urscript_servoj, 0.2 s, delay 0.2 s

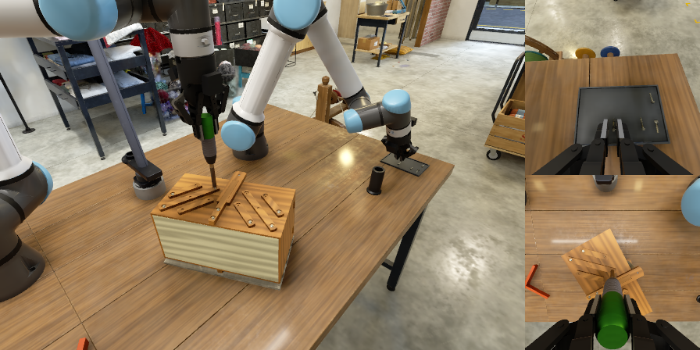R joints 42 3 87 90 90 42, 352 27 345, 1 0 -100, 0 100 0, 31. L joints -35 25 120 166 113 -132, 553 711 48, 3 49 -87, 100 -7 0, 10. Camera 854 -306 619, -58 58 -57, 72 70 -3
servoj([0.7398, 0.0592, 1.5173, 1.5776, 1.5736, 0.7409]) # right
rq_move(162) # right
servoj([-0.6057, 0.4428, 2.1030, 2.8903, 1.9727, -2.3115]) # left
rq_move(225) # left

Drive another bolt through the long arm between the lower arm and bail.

servoj([0.7388, 0.0578, 1.5262, 1.5847, 1.5748, 0.7400]) # right
rq_move(192) # right
